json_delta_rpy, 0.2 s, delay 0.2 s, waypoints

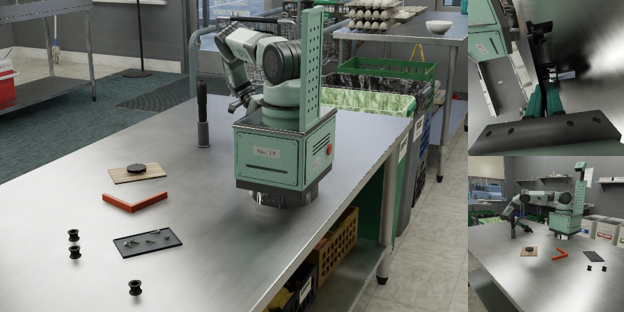R 220 -388 64, -76 43 -49, 42 -24 -87, 12. Camera -629 1469 713, 44 -83 -35, -88 -47 -2

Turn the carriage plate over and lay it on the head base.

{"arm": {"position": {"x": 13.0, "y": 18.2, "z": 60.0}, "rotation": {"roll": -7.8, "pitch": -13.8, "yaw": 9.1}, "grip": 0.01}}
